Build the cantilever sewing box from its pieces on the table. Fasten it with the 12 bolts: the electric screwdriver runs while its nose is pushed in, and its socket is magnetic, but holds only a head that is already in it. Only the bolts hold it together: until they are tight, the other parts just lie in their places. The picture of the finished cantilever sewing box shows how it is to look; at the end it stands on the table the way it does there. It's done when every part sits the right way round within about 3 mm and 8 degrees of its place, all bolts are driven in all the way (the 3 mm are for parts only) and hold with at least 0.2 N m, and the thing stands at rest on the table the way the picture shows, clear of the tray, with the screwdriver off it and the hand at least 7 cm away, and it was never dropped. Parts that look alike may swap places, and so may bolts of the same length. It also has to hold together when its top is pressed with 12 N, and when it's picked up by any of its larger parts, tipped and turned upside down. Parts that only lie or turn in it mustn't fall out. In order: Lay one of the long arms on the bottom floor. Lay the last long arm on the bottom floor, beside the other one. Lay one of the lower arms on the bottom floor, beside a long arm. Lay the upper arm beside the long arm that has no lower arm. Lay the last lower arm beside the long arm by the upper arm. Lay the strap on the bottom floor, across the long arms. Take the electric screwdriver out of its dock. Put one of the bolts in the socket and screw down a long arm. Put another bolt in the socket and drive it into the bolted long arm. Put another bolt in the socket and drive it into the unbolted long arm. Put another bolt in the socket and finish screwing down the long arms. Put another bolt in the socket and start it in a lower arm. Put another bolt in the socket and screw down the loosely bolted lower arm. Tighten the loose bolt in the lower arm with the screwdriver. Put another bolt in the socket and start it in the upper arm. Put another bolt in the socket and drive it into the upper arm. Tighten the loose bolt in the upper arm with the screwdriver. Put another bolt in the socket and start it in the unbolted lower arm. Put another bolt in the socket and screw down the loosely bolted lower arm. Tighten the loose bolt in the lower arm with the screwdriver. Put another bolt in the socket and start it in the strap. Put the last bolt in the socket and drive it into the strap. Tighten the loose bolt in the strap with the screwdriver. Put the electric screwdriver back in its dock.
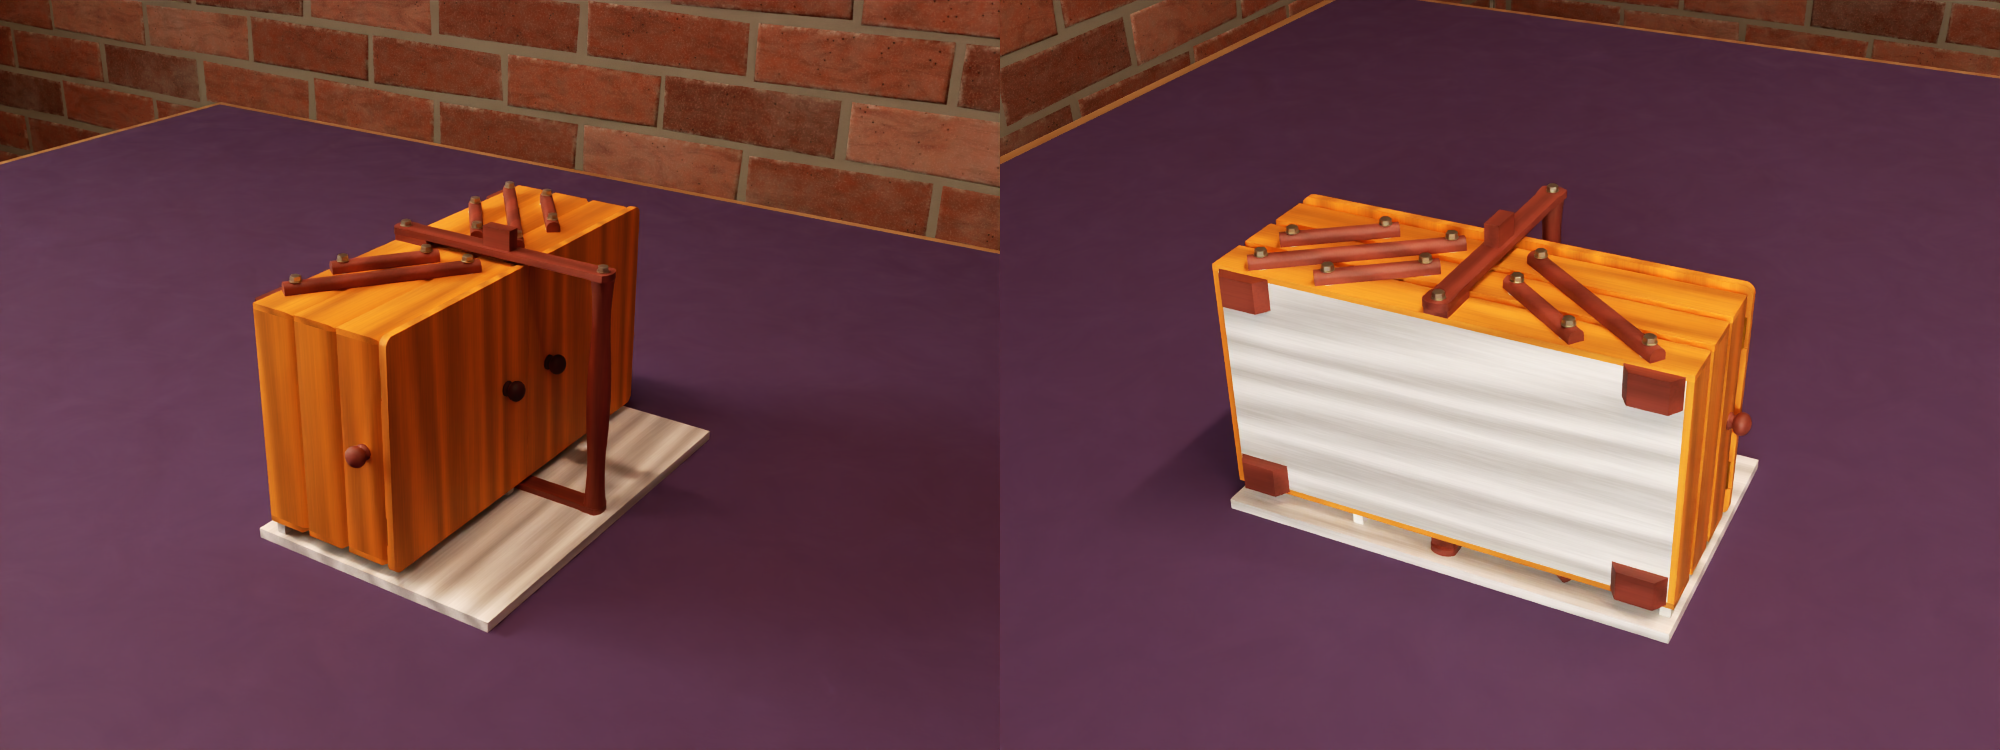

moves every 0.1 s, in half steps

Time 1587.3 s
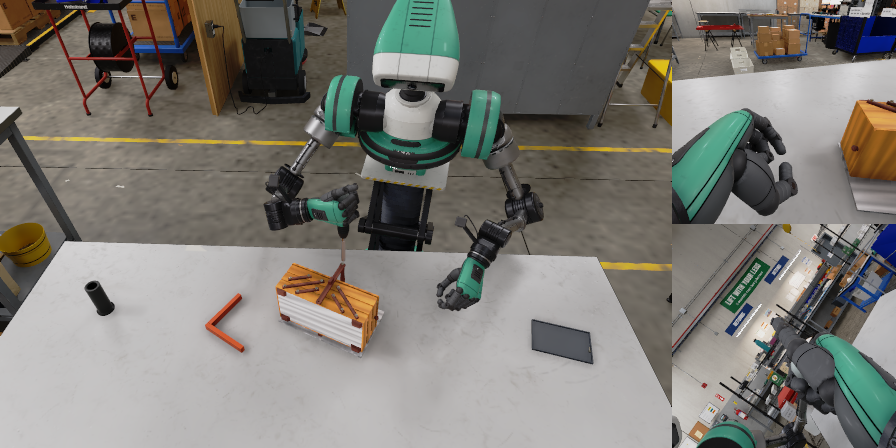C543 R516663459582479553551486415000t568594580i522533567m505530559r489527554l473533565e460718530 L565727421437577492506515599003t518466606i518440608m507456574r490460566l479461559e645730510

R521476496498504501500 L582508447499466487500t500499500
R548476494498506501500 L587508451499466487500t500501500
R572476491501508502500 L591512458500466488500t500499500
R585474490501510502500 L595514463502466487500
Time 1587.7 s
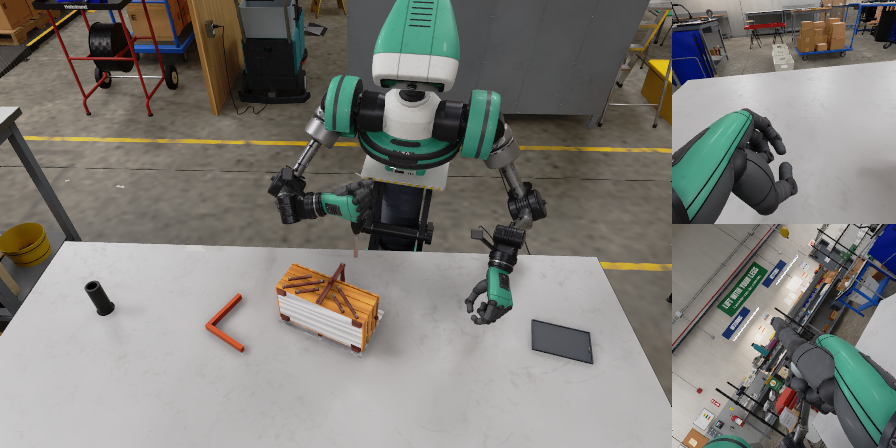C543 R526659457585479549547486413000t568594580i522533567m505530559r489527554l473533565e462717527 L584730411447582478483515597003t518466607i518440608m507456574r490460566l479461559e647729511

R591474488500512500500 L595514467503466486500t500499500
R591472488500512500500 L595512472504466488500
R587472489500512500500e515490474 L596512476503466489500
R579474491499512503500 L596512476504468488500
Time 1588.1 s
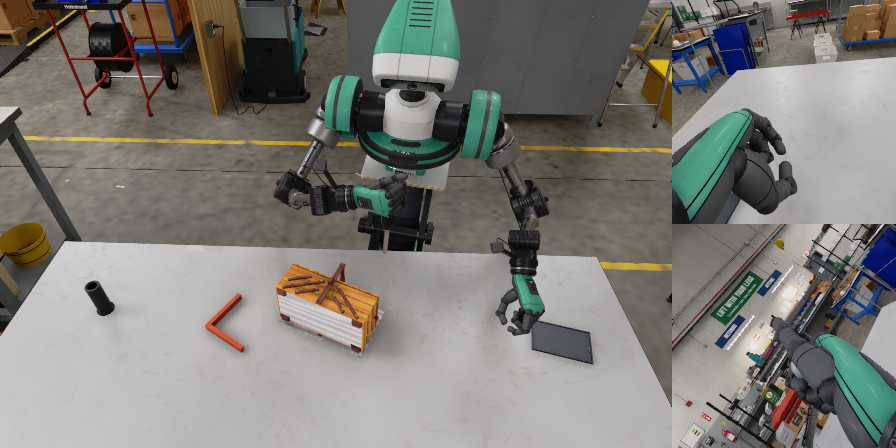C543 R545653454588479543540486410000t568594580i522533567m505530559r489527554l473533565e467716522 L604733405461587469461515591002t518465607i518440608m507456574r490460566l479461559e650728513

R560484494499510503500 L597514478504468488500
R536496497r500502496 L596514481504466488500
R515504498 L595518486506464487500e510492501
R506502501 L595518491507464489500
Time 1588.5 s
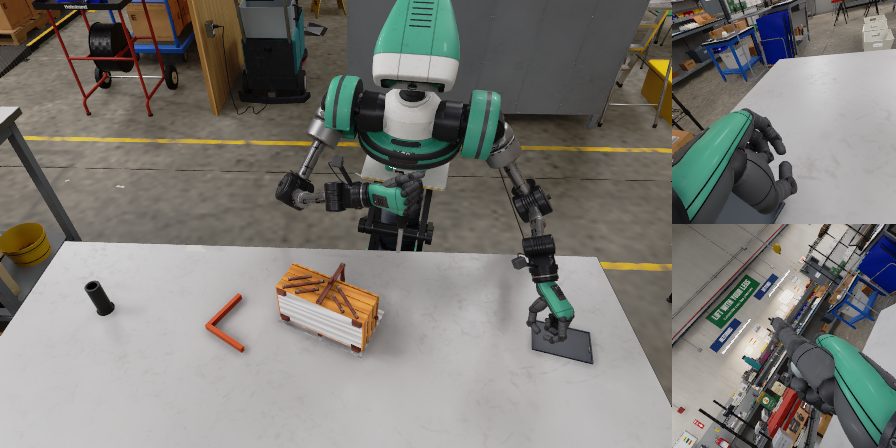C543 R552653453589479540538486408000t568594580i522533567m505530559r489527554l473533565e468715519 L622736401474590465444515582002t518465607i518440608m507456574r490460566l479461559e651727513

R500498500500502500500 L596520500507464489500
L595526505508464490500
R500498500 L597528508510464489500
L596528511511464491500
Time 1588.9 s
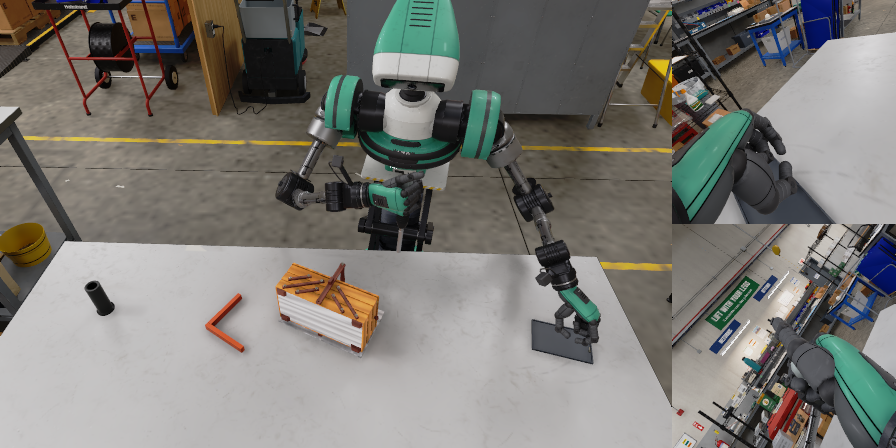C543 R552653453590479539537486408000t568594580i522533567m505530559r489527554l473533565e468716519 L646742402491594467424515563002t518465607i518440608m507456574r490460566l479461559e652726514

L596528514511464491500e511492498
L596528514511464491500
L587530512509468492500
L576532509507472493500
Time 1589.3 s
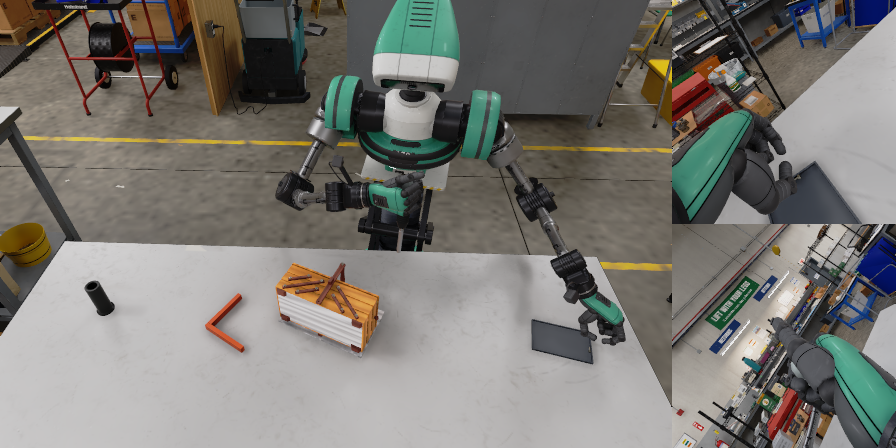C543 R552653453590479539537486408000t568594580i522533567m505530559r489527554l473533565e468716519 L665748405503596473412516545002t518465607i518440608m507456574r490460566l479461559e654725513

L551532506506480494500
L523530502
L504522500
hold
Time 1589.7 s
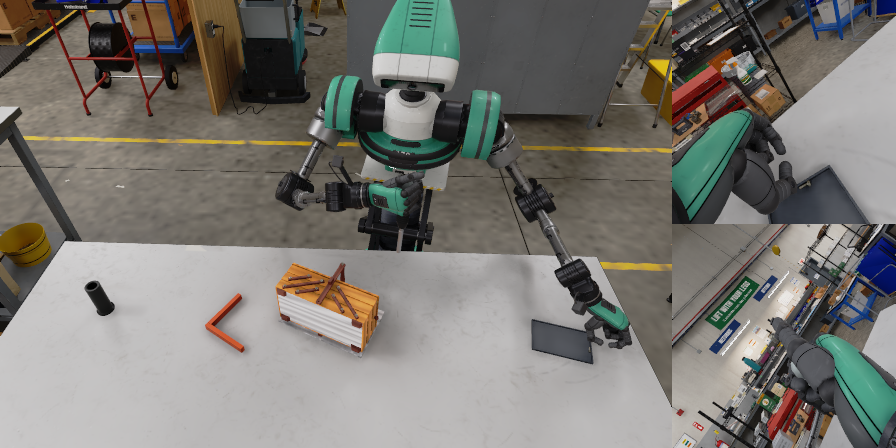C543 R552653453590479539537486408000t568594580i522533567m505530559r489527554l473533565e468716519 L670754405507597475409516539002t518465607i518440608m507456574r490460566l479461559e653725512

L498502501
hold
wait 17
L499500498500502500500
L497506495500506500500
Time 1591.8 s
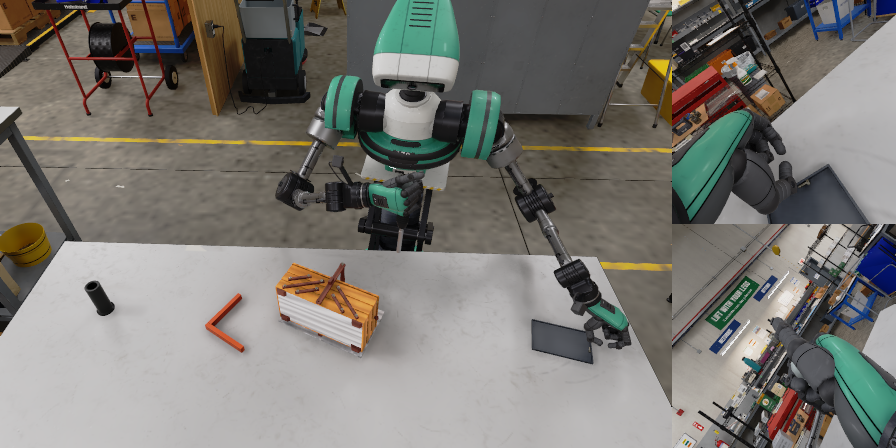C543 R552653453590479539537486408000t568594580i522533567m505530559r489527554l473533565e468716519 L670754405507597475410517540002t518465607i518440608m507456574r490460566l479461559e653725512

L495512489497508499500
L492516484497510499500
L492516484500510500500
L495514489500508500500
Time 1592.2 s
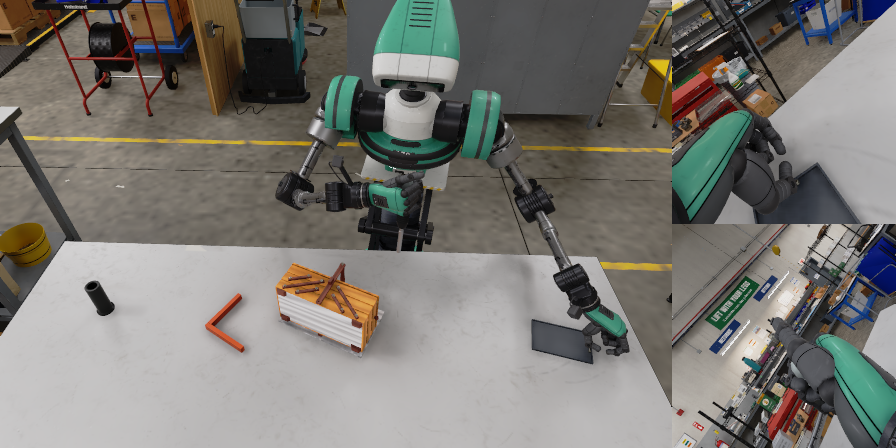C543 R552653453590479539537486408000t568594580i522533567m505530559r489527554l473533565e468716519 L669757402505596474413517545002t518465607i518440608m507456574r490460566l479461559e652725512

L497512495
L499510498500502500500
L498506501500504500500
L496504500500512500500
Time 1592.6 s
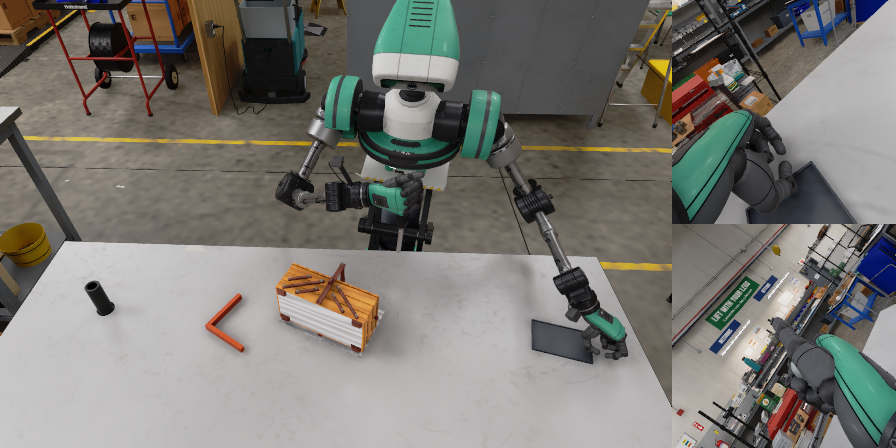C543 R552653453590479539537486408000t568594580i522533567m505530559r489527554l473533565e468716519 L668759401505596474414517548002t518464606i518440608m507456574r490460566l479461559e652725512

L492504502500518500500t500501500
L490504504500524500500
L489502502500528500500t500503501e525488522
L489502502500528500500t499503502
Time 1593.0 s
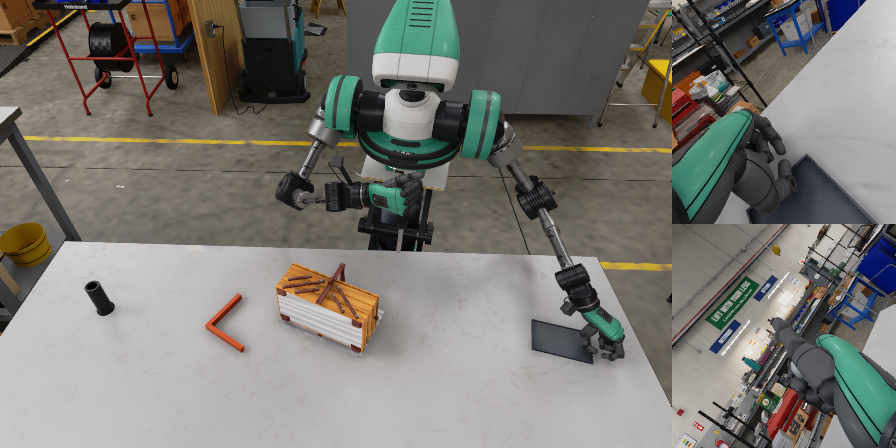C543 R552653453590479539537486408000t568594580i522533567m505530559r489527554l473533565e468716519 L666759402500596473423517561001t518464605i518440608m507456574r490460566l479461559e656724515

L490502504500528500500t499503502
L490502506500528500500t499503502
L490502506500530500500
L491502505500528500500
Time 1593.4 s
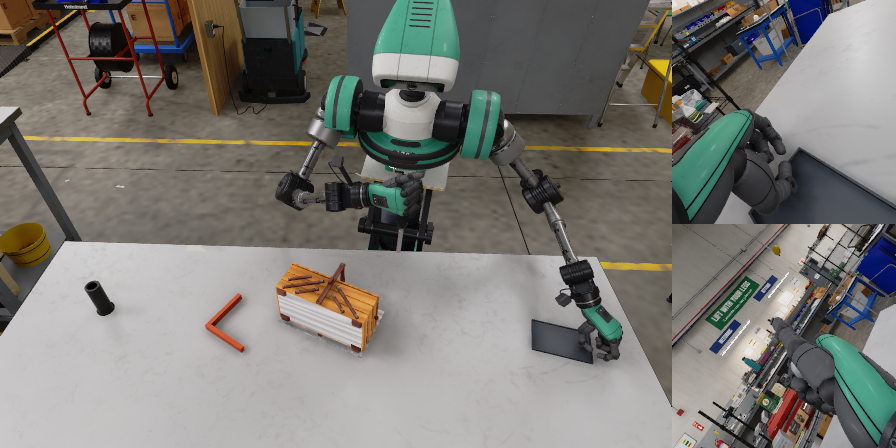C543 R552653453590479539537486408000t568594580i522533567m505530559r489527554l473533565e468716519 L664759402495596474437517575002t518465606i518440608m507456574r490460566l479461559e660721519

L493504507500524500500t499503502
L494504506501522502500
L494504506501520502500
L498496504498518501500t500499500
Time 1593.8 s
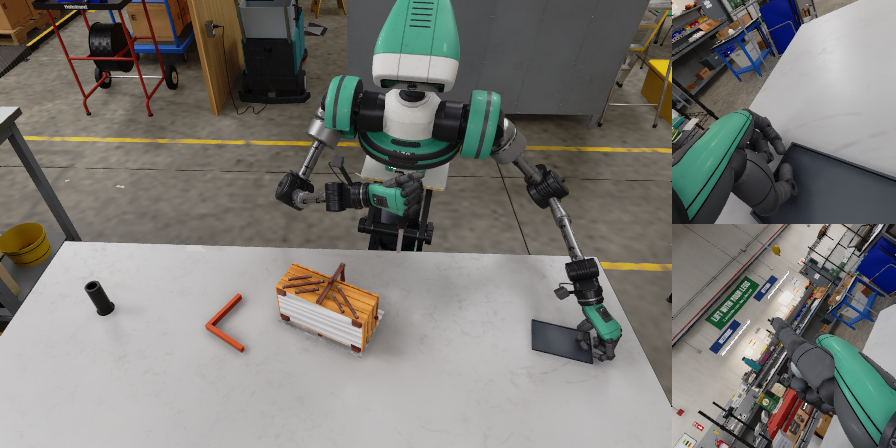C543 R552653453590479539537486408000t568594580i522533567m505530559r489527554l473533565e468716519 L662760403491597476448516584004t517467608i518440608m507456574r490460566l479461559e664718521

L496496505498514501500t501498499
hold
hold
L500494500
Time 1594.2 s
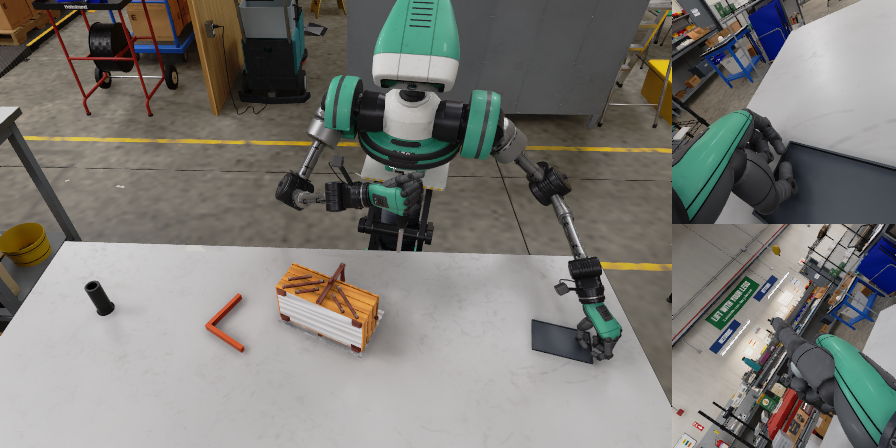C543 R552653453590479539537486408000t568594580i522533567m505530559r489527554l473533565e468716519 L662759404489596476455517588003t518466607i518440608m507456574r490460566l479461559e665717522

L501490502502500499500
L503488505504500502500
L507488512508500505500
L512486519514500508500
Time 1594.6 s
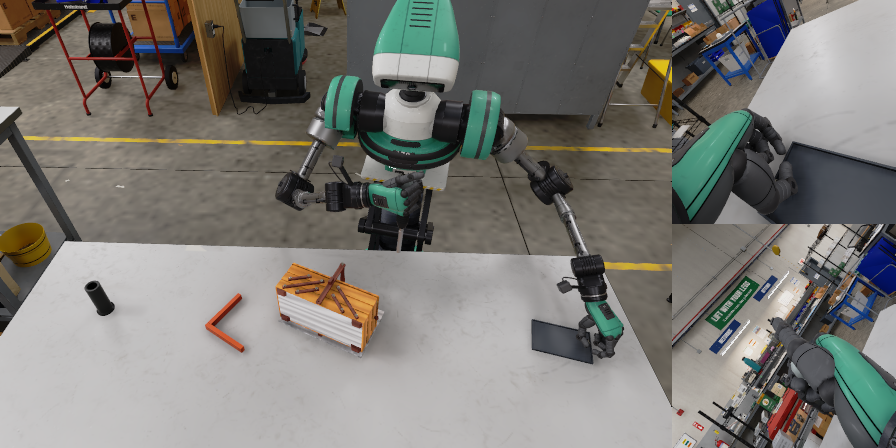C543 R552653453590479539537486408000t568594580i522533567m505530559r489527554l473533565e468716519 L662757405487597478454514588003t518466607i518440608m507456574r490460566l479461559e666715522

L513484520520500509500
L512486519517500508500
L508488514513500506500
hold
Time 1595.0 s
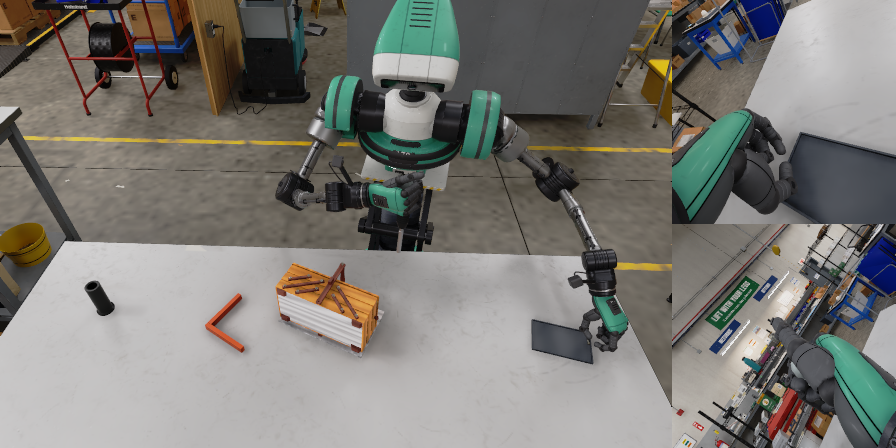C543 R552653453590479539537486408000t568594580i522533567m505530559r489527554l473533565e468716519 L664755409482598490454501589003t518466607i518440608m507456574r490460566l479461559e669712521

L501496502
hold
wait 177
L499498503500494500500e503496501
L500496504500486500500
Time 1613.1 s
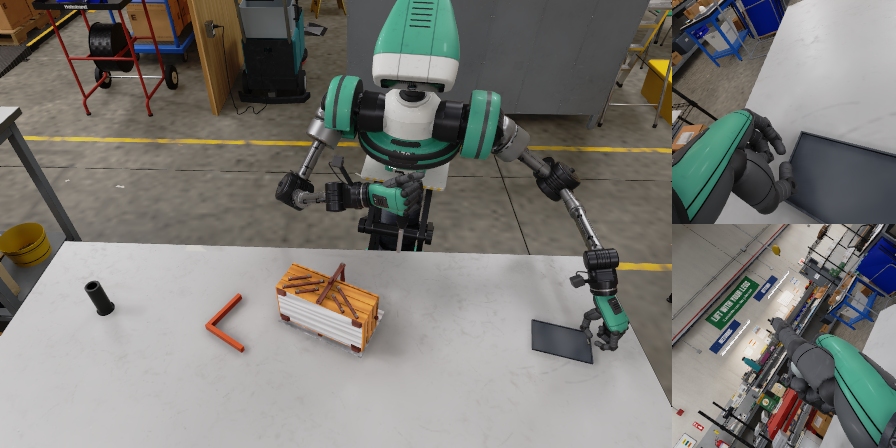C543 R552653453590479539537486408000t568594580i522533567m505530559r489527554l473533565e468716519 L664755410482598490453500588003t518466607i518440608m507456574r490460566l479461559e669711521

L500494507500472500500
L499492510500462500500
L500492512500456500500
L500494512500452500500
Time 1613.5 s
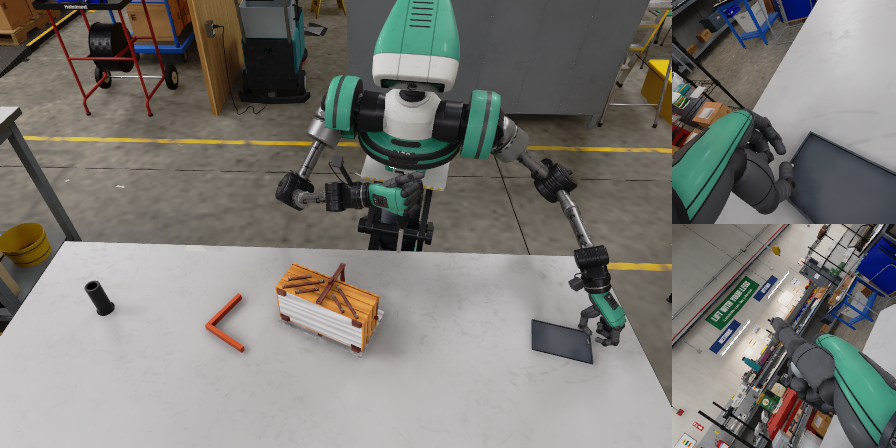C543 R552653453590479539537486408000t568594580i522533567m505530559r489527554l473533565e468716519 L665753411484598486433500574003t518466607i518440608m507456574r490460566l479461559e667713521

L500494512500452500500
L500492512500452500500
L500492512500454500500
L500492512502454499500
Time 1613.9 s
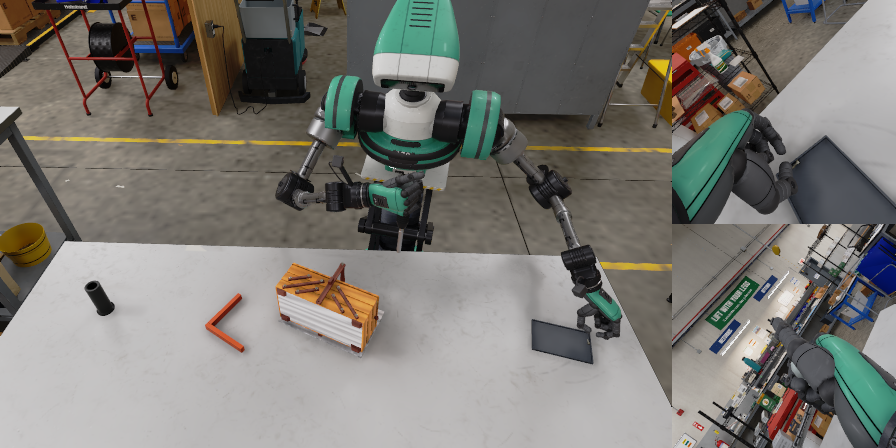C543 R552653453590479539537486408000t568594580i522533567m505530559r489527554l473533565e468716519 L665752413490598481411500547003t518466607i518440608m507456574r490460566l479461559e664717518

L499494510502460499500
L498494508502470499500
L499498506500484500500
L501498502
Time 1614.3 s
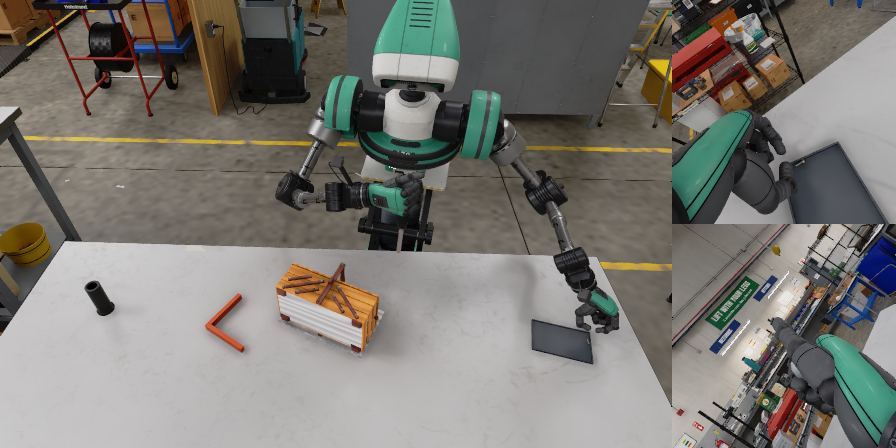C543 R552653453590479539537486408000t568594580i522533567m505530559r489527554l473533565e468716519 L665751415495598480403500526003t518466607i518440608m507456574r490460566l479461559e660719514

hold
L500498500
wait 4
Lt500504505i498495507
Lt500517515i497480516
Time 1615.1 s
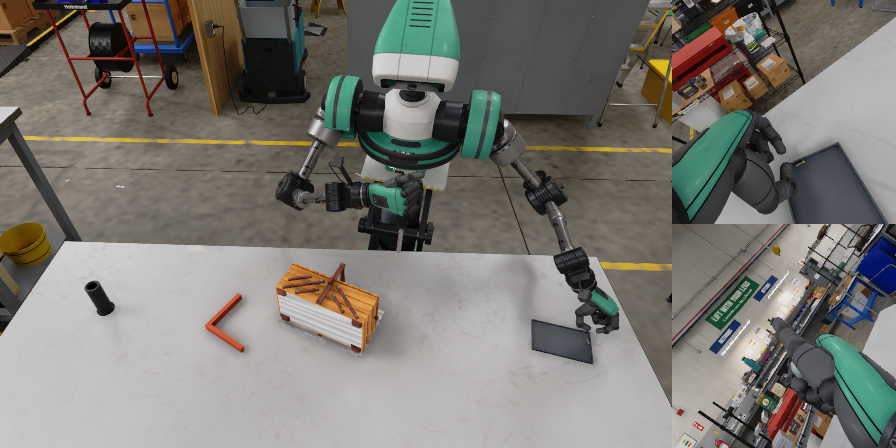C543 R552653453590479539537486408000t568594580i522533567m505530559r489527554l473533565e468716519 L665751415495598480403500526007t518468610i517436613m507456574r490460566l479461559e660719514

Lt500532517i497464515
Lt498537510i499464506
Lt498528502i500479500
Lt498515499i501490499
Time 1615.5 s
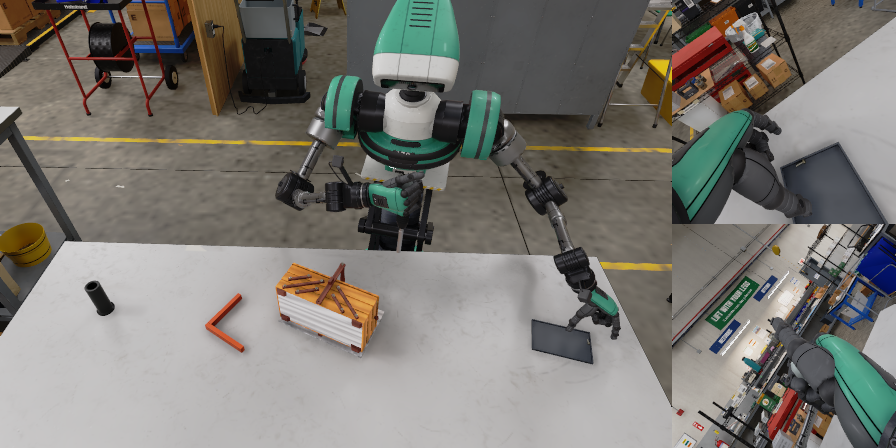C543 R552653453590479539537486408000t568594580i522533567m505530559r489527554l473533565e468716519 L665751415495598480403500526067t516508624i515397624m507456574r490460566l479461559e660719514

Lt499507498i500496499
Lt499503499
hold
Lt500498501i500501500
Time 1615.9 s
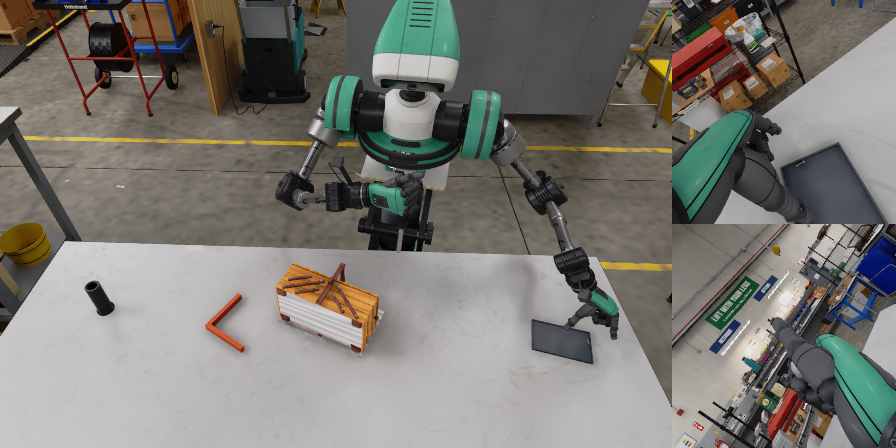C543 R552653453590479539537486408000t568594580i522533567m505530559r489527554l473533565e468716519 L665751415495598480403500526071t515513623i515398625m507456574r490460566l479461559e660719514

Lt500488502i500506501
Lt500483501i500510500
Li500507499
Lt500490499i500504498
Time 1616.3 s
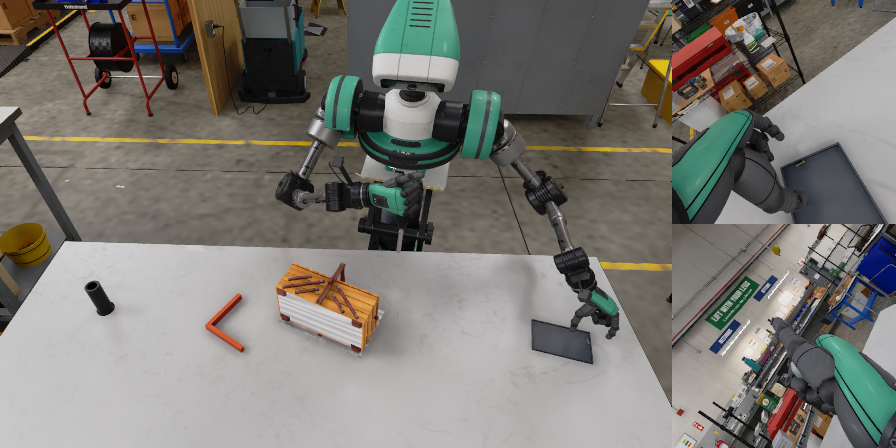C543 R552653453590479539537486408000t568594580i522533567m505530559r489527554l473533565e468716519 L665751415495598480403500526048t515496624i515410626m507456574r490460566l479461559e660719514

Lt500489500i500506499
Lt500486500i500511500
Lt500487500i500513500
Lt500490500i500512500
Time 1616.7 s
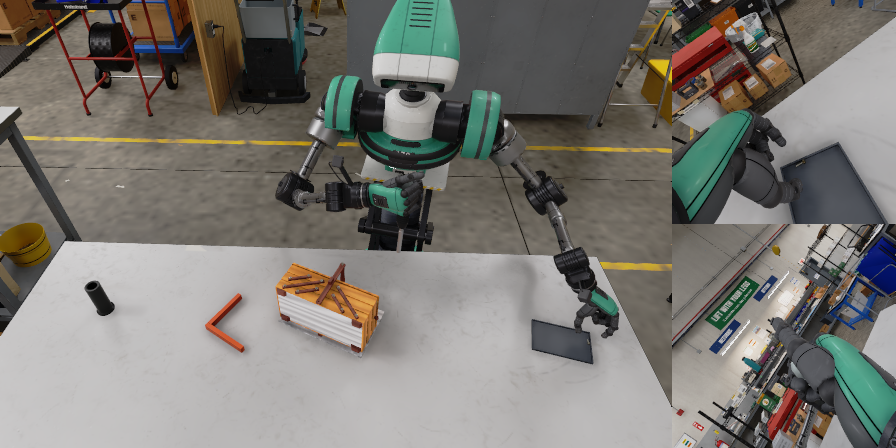C543 R552653453590479539537486408000t568594580i522533567m505530559r489527554l473533565e468716519 L665751415495598480403500526027t515481624i515422625m507456574r490460566l479461559e660719514

Lt500492500i500512500
Lt500492500i500511500
Lt500497499i500506499
Lt502481495i503520494m500500498r500500498l500500498
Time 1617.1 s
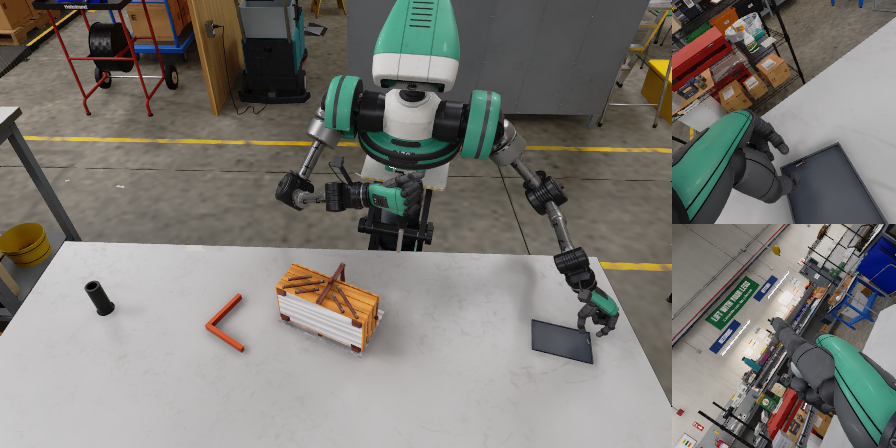C543 R552653453590479539537486408000t568594580i522533567m505530559r489527554l473533565e468716519 L665751415495598480403500526013t515473624i515434625m507456574r490460566l479461559e660719514

Lt504468487i506532486m500500497r500500497
Lt504466485i506531484m500500497r500500497l501500497
Lt502480491i503517492m500500497r500500497
Lt499513505i498485506m500500502r500500502l500500502
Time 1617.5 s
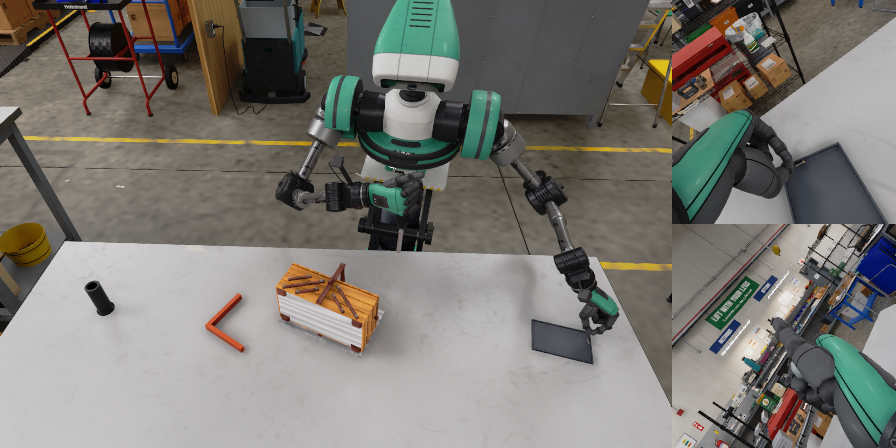C543 R552653453590479539537486408000t568594580i522533567m505530559r489527554l473533565e468716519 L665751415495598480403500526000t516458620i518449621m507456570r490460562l479461556e660719514

Lr500500502
Ll500500502
Lm500500502r500500502l500500501
Lt500502500i499499500
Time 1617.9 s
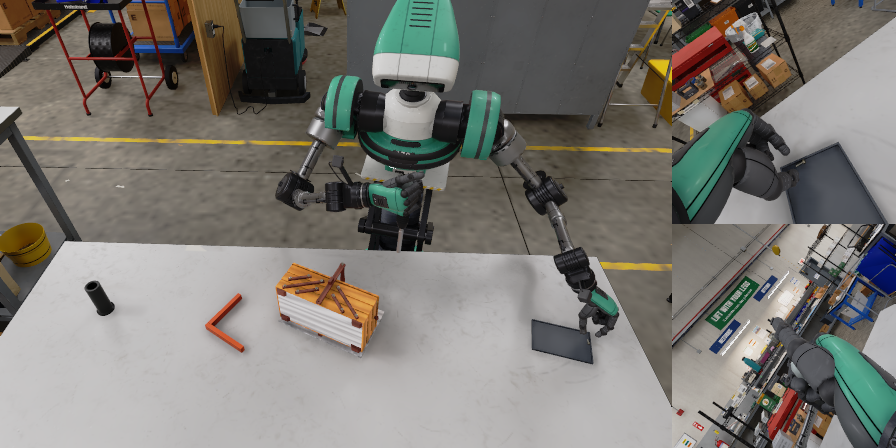C543 R552653453590479539537486408000t568594580i522533567m505530559r489527554l473533565e468716519 L665751415495598480403500526011t515471625i515435626m507456574r490460566l479461559e660719514

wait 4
Lt500498500i500502500
Lt500494500i501506500
Li501506500
Lt500495500i501507500
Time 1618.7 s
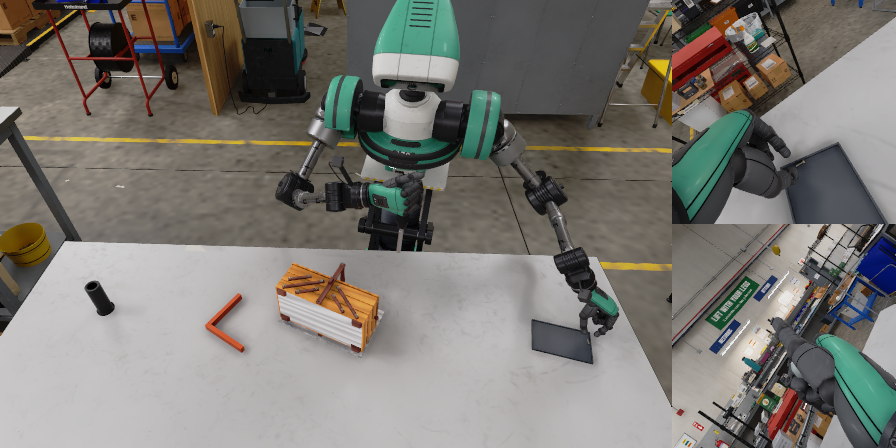C543 R552653453590479539537486408000t568594580i522533567m505530559r489527554l473533565e468716519 L665751415495598480403500526004t515467624i516440626m507456574r490460566l479461559e660719514

Lt500495500i501506500
Lt500496500i501506500
Lt500495500i501506499
Lt499495500
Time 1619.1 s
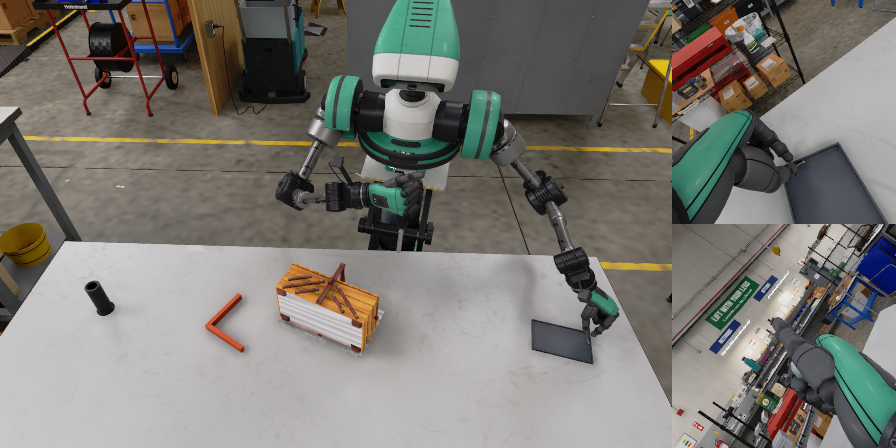C543 R552653453590479539537486408000t568594580i522533567m505530559r489527554l473533565e468716519 L665751415495598480403500526000t515462625i517447626m507456574r490460566l479461559e660719514

Lt500495500
Lt500496499i500505499m500500499r500500499
Lt501493497i501509497m500500497r500500497l500500498
Lt500493497l501500497
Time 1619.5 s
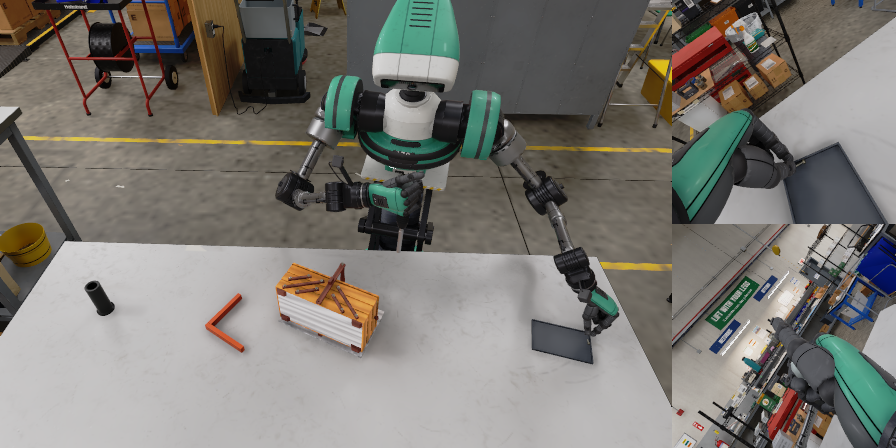C543 R552653453590479539537486408000t568594580i522533567m505530559r489527554l473533565e468716519 L665751415495598480403500526000t515460625i517449626m507456573r490460565l479461559e660719514

Lt501492497m500500497r500500497
Lm500500497r500500497l501499498
Lm500500497r500500497l500500498
Lm500500497r500500497l500500498
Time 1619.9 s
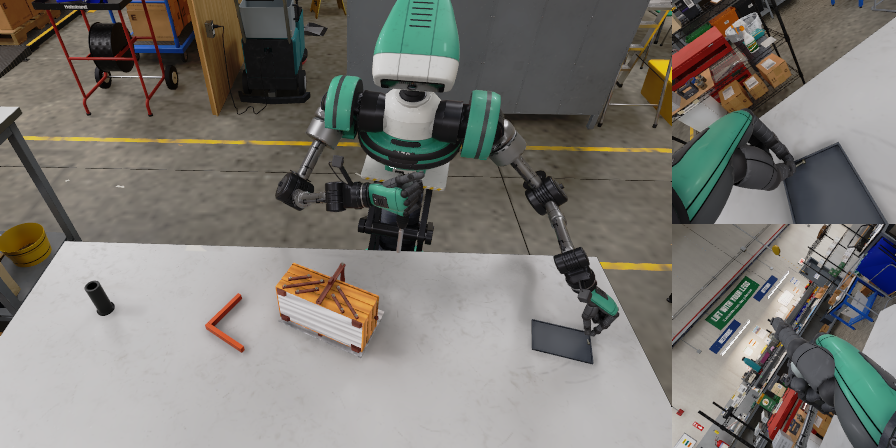C543 R552653453590479539537486408000t568594580i522533567m505530559r489527554l473533565e468716519 L665751415495598480403500526000t515460624i517449625m507456569r490460561l479460555e660719514

Lm500500497l500500498
Lm500500497r500499498l500499498
hold
Lm500499498l500499499
Lr499499499l500499499
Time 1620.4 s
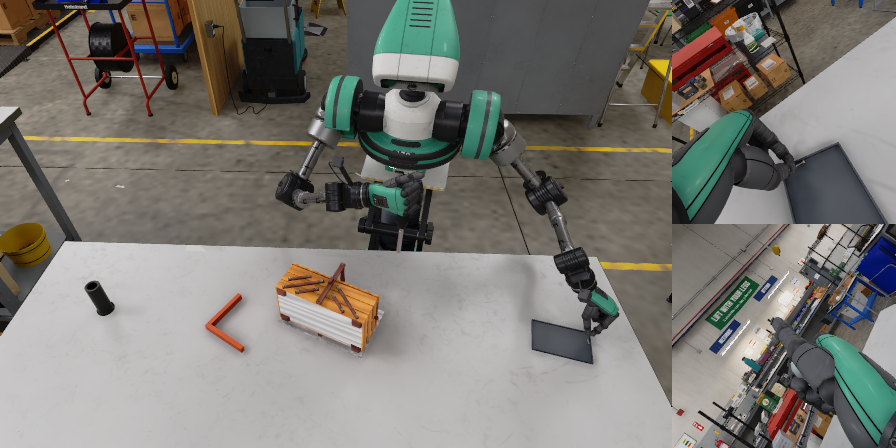C543 R552653453590479539537486408000t568594580i522533567m505530559r489527554l473533565e468716519 L665751415495598480403500526000t515460624i517449625m507455564r490459558l479459553e660719514

hold
Lr500499499
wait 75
L499502498499494494500
L497506499496488486500e496500490
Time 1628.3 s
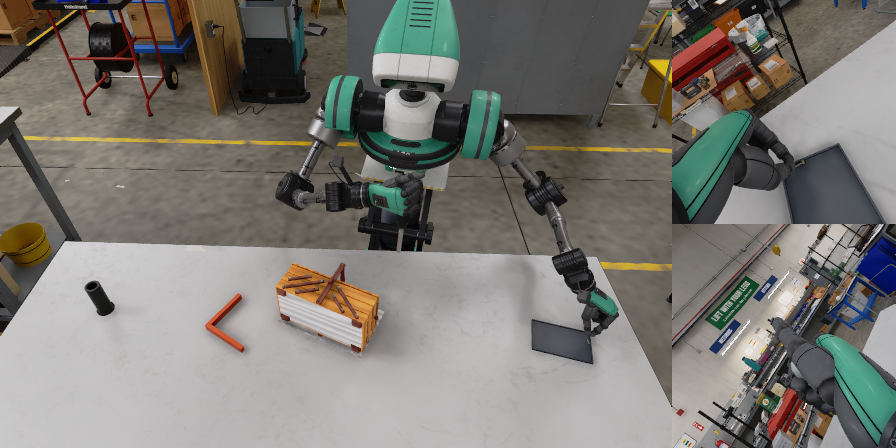C543 R552653453590479539537486408000t568594580i522533567m505530559r489527554l473533565e468716519 L665751414498598479403503523000t515460624i517449625m507455564r490458557l478459552e660719514

L495510496493482481500
L496514493491478477500
L496514493493482481500
L496512498495490489500
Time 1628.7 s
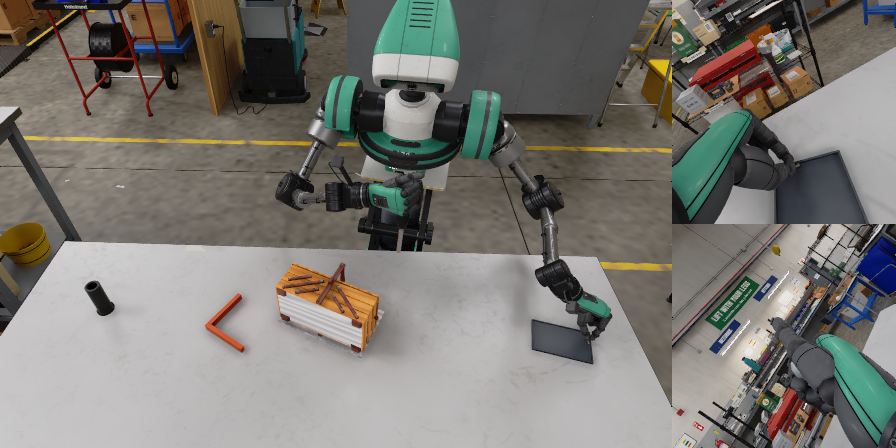C543 R552653453590479539537486408000t568594580i522533567m505530559r489527554l473533565e468716519 L665754413514596475402517510000t515460624i517449625m507455564r490458557l478459552e657721510

L500510500
L501508502
L500506500500500500500
hold
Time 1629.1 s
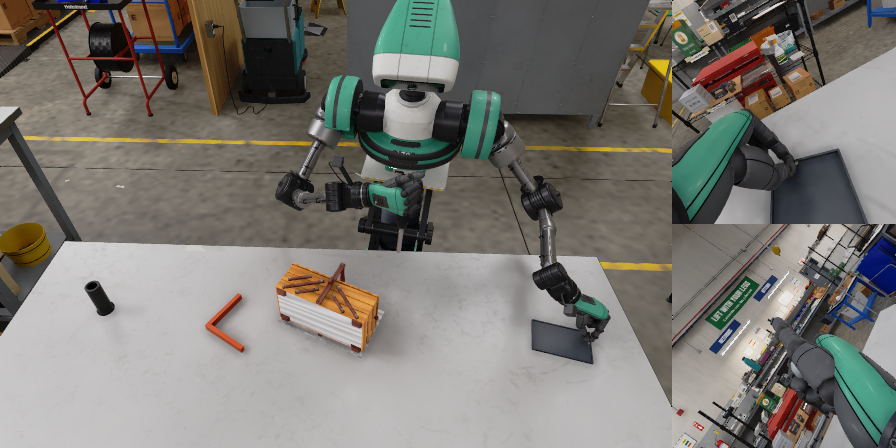C543 R552653453590479539537486408000t568594580i522533567m505530559r489527554l473533565e468716519 L665756413515595474402518509000t515459624i517449625m507455564r490458557l478459552e656722510

hold
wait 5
L500498500500504500500
L498498497500510500500
L499500494500516500500
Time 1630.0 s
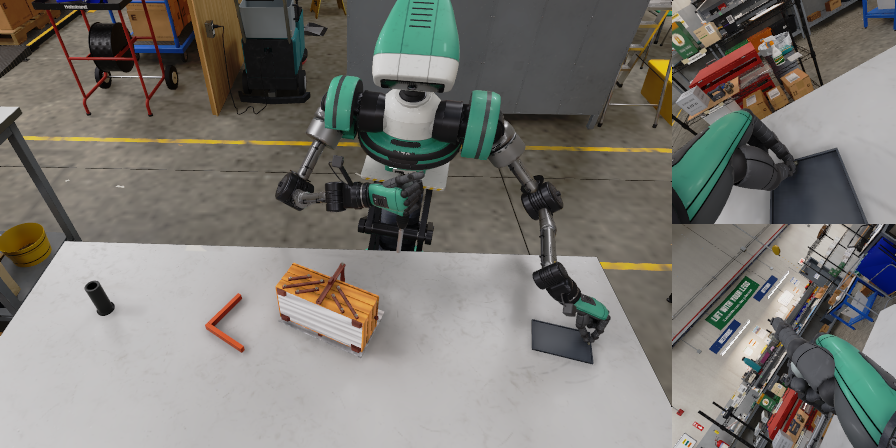C543 R552653453590479539537486408000t568594580i522533567m505530559r489527554l473533565e468716519 L665756413515595474402518512000t515459624i517449625m507455564r490458557l478459552e657721511

L499500494500518500500
L500494496500522500500
L500500496500528500500
L501502497500532500500e532478529
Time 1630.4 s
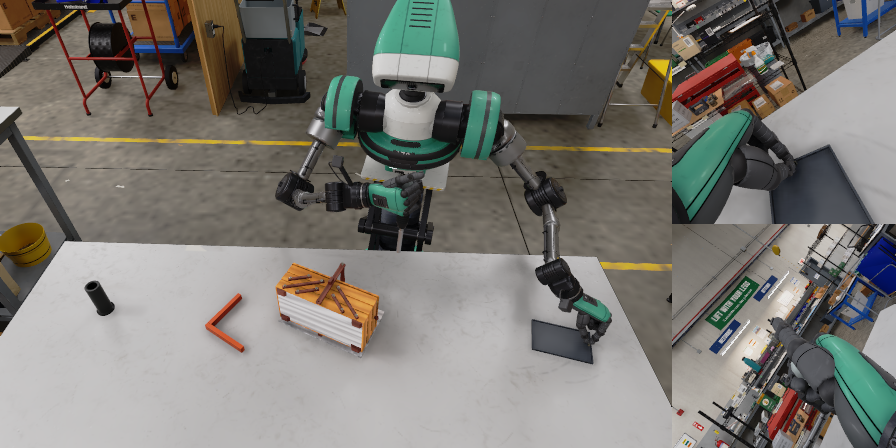C543 R552653453590479539537486408000t568594580i522533567m505530559r489527554l473533565e468716519 L664756411510595472406518528000t515459624i517449625m507455564r490458557l478459552e660719514

L502500499500534500500
L501500497500534500500
L501500497498534501500
L501500497498534501500
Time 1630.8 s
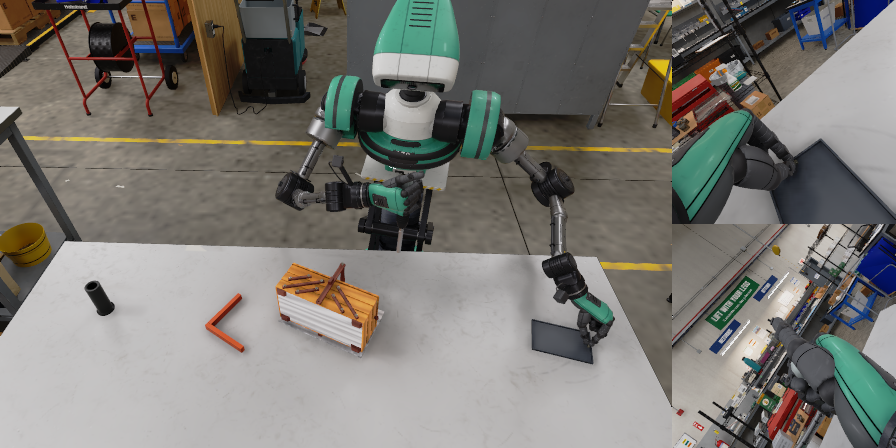C543 R552653453590479539537486408000t568594580i522533567m505530559r489527554l473533565e468716519 L664756411503595470415518550000t515459624i517449625m507455564r490458557l478459552e666715520

L499500498500532500500
L499500498503532501500
L499500498505532504500
L501502497508532505500
